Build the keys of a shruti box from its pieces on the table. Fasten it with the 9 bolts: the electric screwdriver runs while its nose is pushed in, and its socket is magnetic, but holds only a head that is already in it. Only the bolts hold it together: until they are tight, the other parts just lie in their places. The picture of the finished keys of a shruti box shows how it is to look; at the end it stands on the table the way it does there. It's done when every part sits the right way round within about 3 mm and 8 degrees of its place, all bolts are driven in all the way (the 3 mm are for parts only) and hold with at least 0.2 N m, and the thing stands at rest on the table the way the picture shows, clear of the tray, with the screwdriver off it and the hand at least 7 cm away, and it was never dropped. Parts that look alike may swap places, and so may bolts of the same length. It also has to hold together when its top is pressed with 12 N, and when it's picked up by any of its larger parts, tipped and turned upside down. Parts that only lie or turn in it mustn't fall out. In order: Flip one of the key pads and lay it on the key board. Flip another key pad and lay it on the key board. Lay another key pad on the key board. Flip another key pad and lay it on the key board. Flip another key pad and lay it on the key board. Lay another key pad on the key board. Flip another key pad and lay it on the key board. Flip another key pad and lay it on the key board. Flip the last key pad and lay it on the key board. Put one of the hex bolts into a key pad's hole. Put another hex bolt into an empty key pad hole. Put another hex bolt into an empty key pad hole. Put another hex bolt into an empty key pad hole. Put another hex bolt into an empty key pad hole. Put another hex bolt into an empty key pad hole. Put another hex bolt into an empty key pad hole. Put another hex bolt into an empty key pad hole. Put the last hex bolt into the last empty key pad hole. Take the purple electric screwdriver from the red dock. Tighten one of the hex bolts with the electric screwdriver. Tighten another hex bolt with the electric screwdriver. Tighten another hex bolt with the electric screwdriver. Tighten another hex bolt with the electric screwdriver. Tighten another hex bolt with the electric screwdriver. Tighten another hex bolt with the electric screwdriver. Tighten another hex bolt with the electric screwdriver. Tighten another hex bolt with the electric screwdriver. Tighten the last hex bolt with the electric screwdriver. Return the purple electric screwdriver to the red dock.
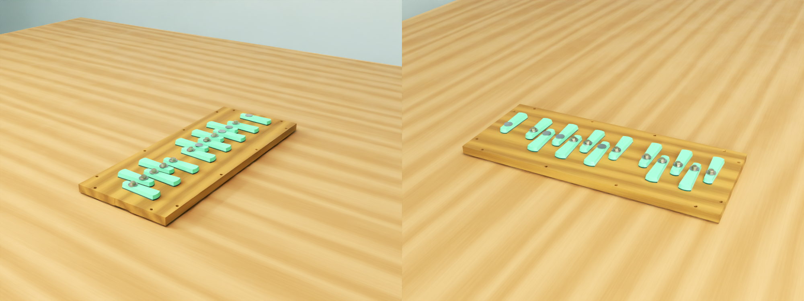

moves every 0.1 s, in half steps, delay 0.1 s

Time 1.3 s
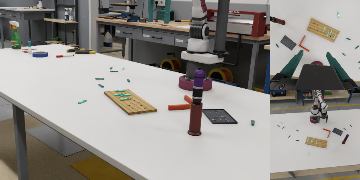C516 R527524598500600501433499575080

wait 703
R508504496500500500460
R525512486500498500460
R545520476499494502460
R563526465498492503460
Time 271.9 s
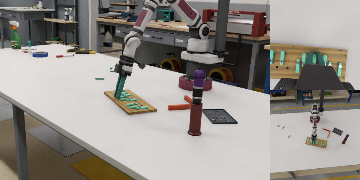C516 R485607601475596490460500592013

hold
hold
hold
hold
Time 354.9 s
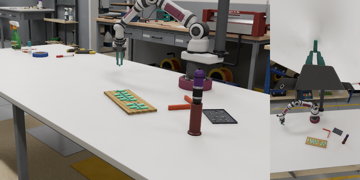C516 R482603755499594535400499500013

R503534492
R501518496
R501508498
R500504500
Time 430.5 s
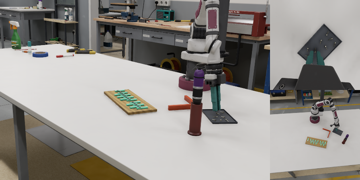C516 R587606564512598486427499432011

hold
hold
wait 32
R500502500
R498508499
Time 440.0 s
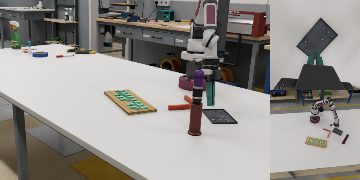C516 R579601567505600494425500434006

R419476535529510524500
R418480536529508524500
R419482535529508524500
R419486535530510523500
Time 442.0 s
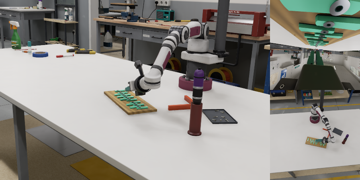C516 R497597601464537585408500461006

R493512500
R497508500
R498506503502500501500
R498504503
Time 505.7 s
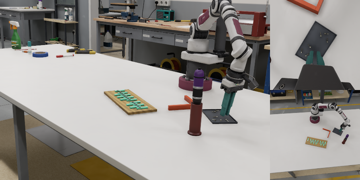C516 R591606551490598516585500553011

R493496502500474500500
R488496503500456500500
R484500505500442500500
R484504505500436500500
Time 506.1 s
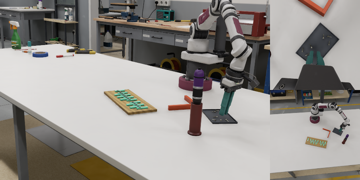C516 R589605551487598514573500568011

R483504502500434500500
R486504502502446501500
R489502502502462501500
R493502502500478500500
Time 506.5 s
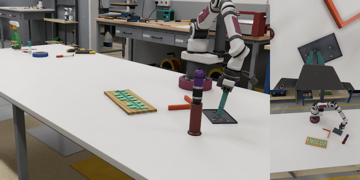C516 R586606552483598507538500593011

hold
hold
hold
hold
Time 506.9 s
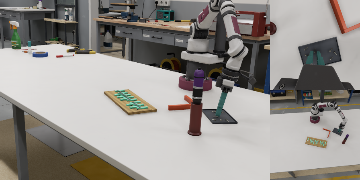C516 R585607552482598505525500597011

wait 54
R500502500
R500508500500498500500
R500512500500496500500
R499510502
R498508503
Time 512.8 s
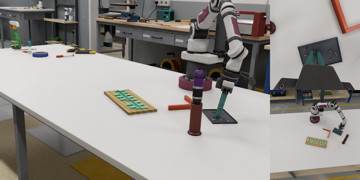C516 R585608552482598505524500597011

R499506502
hold
hold
R500502500500500500496
hold
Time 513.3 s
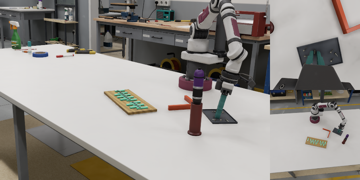C516 R585609553482598505523500597011

hold
R500502500500500500497
hold
hold
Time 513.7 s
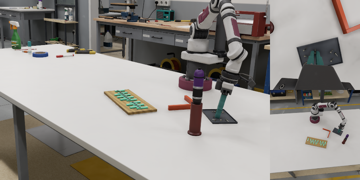C516 R585609553482598505523500597006

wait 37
R498500499
R498492499
R497482500
R490470500499500494500
R476464502497504488500
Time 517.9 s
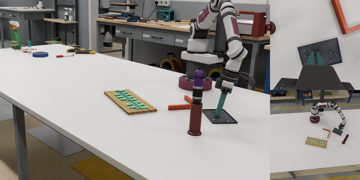C516 R585608553482598505523500597006

R460462507494508481500
R449464512493508472500
R443472513491510468500
R439480512489510467500
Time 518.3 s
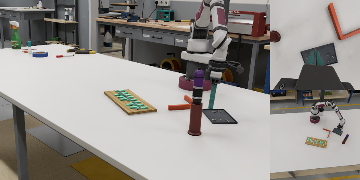C516 R578600554493600502527500596006

R435484514488510466500
R432484514488510466500
R432486514488510469500
R435488514488510469500
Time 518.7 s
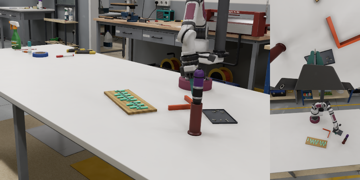C516 R562595557523597492535500594006

R438490513485510469500
R439494512485510469500
R436496512485510469500
R432496514483510470500
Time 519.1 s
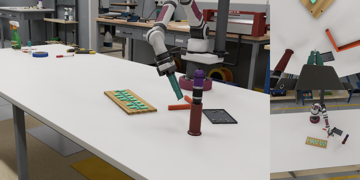C516 R548593559545587480542499591006

R432498514483510470500
R433502513483510470500
R434504511481512471500
R434506511481512471500
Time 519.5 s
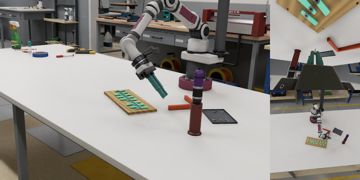C516 R533592562562571466549499587006

R433508513480510473500
R436512512482510474500
R441520509483510475500
R450528507484510478500
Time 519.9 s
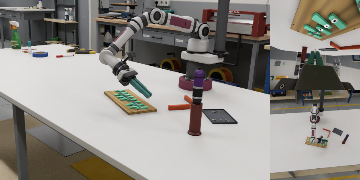C516 R518593565572550452556500583006

R469528505488506486500
R488524503495504494500
R496518502
R499512502
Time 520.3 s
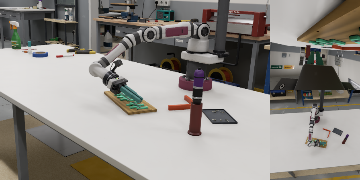C516 R511599566575537445559500581006

hold
R502504501498500499500
hold
R500502500
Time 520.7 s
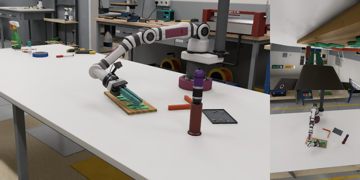C516 R511600566575537445560500580006

hold
hold
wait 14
R500502500
R500504500
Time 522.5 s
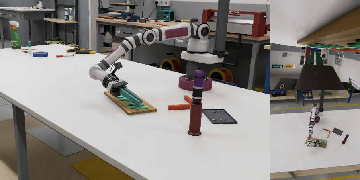C516 R511601566575536444560500580006

R500504500
R502504501
hold
R498502499
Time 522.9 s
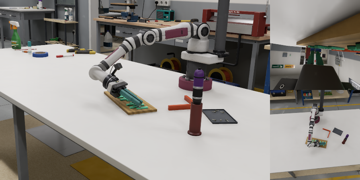C516 R511601566575536444560500580006

hold
R499504502
R499506502
R500500500
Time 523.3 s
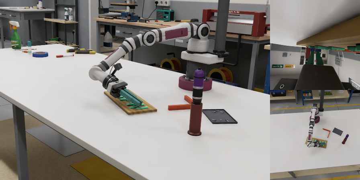C516 R511602566575536444560500580006

hold
hold
hold
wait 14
R498502499
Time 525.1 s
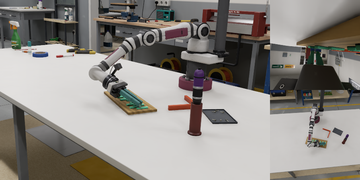C516 R511602566575536444560500580006

hold
R497500500
hold
hold
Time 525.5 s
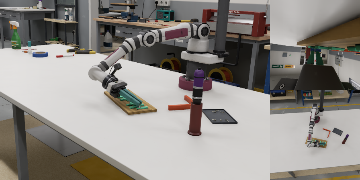C516 R510602566575536445559500580006

R500502500
hold
R500502500
R500504500
hold
R500502500
R500504500
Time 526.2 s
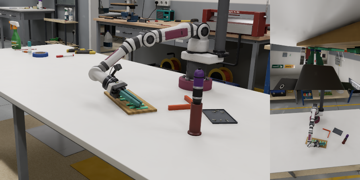C516 R511602566575536444560500580006

R500506500
R500504500500500500508
R500502500
hold
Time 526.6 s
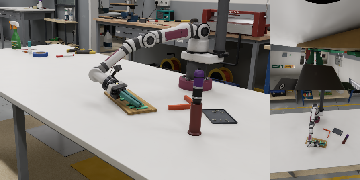C516 R511603566575536444560500580010

hold
hold
hold
hold
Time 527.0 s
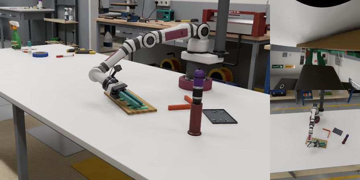C516 R511603566575536444560500580014

hold
hold
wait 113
R500498500
R500490500
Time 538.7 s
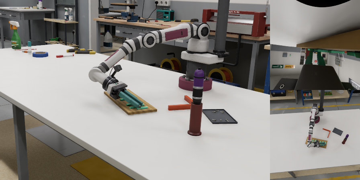C516 R511603566575536444560500580014

R502480501500500503500
R506474499505502506500
R515474496509504512497
R528478499514506518507
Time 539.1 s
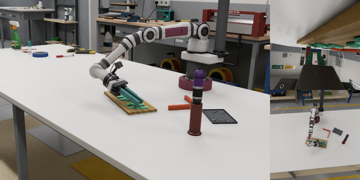C516 R511600566574538444560500580014

R536482502520506523500
R540486503524506525500
R542488501525506526500
R543488499525508526500
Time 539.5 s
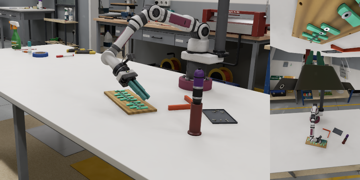C516 R518596566562557446565501576011

R544490498527508525500
R547492497527508525500
R552492497527510525500
R562490497528512523500
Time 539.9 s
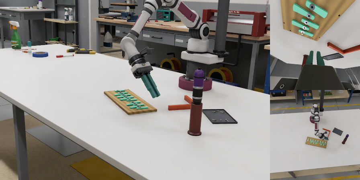C516 R528594566545577455570500571011

R571490495529514521500
R579496494526516519500
R584502495522518517500
R582504496520518513500
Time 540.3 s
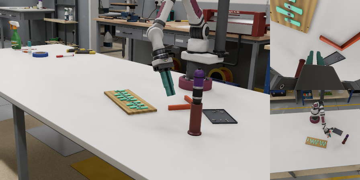C516 R543592565526591468578500563011

R580502497517518510500
R578502498517518508500
R577504497515516506500
R577508497515516506500
